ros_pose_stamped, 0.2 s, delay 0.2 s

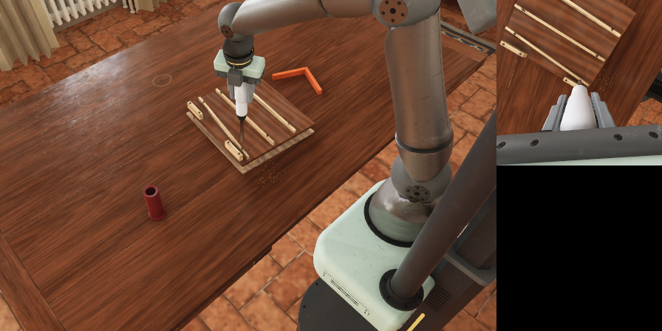R 494 87 251, 6 -10 -99, -87 -50 0, 34. Base. Camera -118 625 963, 47 -43 -77, -68 -74 0
pose: {position: {x: 0.4942, y: 0.0875, z: 0.2514}, orientation: {x: 0.864, y: -0.501, z: 0.051, w: 0.028}}
gripper: {position: 0.0343}
base: {forward: 0.0000, left: 0.0000, turn_left: 0.000}

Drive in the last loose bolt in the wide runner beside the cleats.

pose: {position: {x: 0.4893, y: 0.0880, z: 0.2514}, orientation: {x: 0.864, y: -0.501, z: 0.050, w: 0.029}}
gripper: {position: 0.0244}
